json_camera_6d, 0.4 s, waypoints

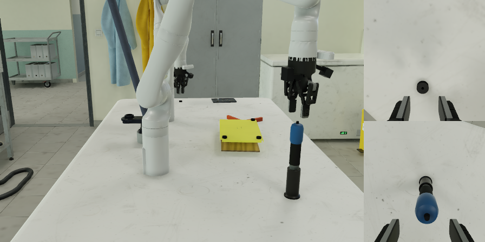R 334 -37 1076, 1 96 28, 27 27 -92, 59. L -8 -194 2354, 1 96 27, -65 22 -73, 34. Camera 1303, -1 -96 -28
{"right": {"position": [0.334, -0.037, 1.076], "rotation": [0.962, -0.088, 0.257, 0.271, 0.267, -0.925], "gripper": 0.059}, "left": {"position": [-0.008, -0.194, 2.354], "rotation": [0.762, 0.169, -0.625, -0.647, 0.216, -0.731], "gripper": 0.034}}

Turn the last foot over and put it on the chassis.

{"right": {"position": [0.334, -0.037, 1.077], "rotation": [0.962, -0.088, 0.257, 0.271, 0.267, -0.925], "gripper": 0.059}, "left": {"position": [-0.010, -0.191, 2.360], "rotation": [0.763, 0.172, -0.623, -0.646, 0.219, -0.731], "gripper": 0.034}}
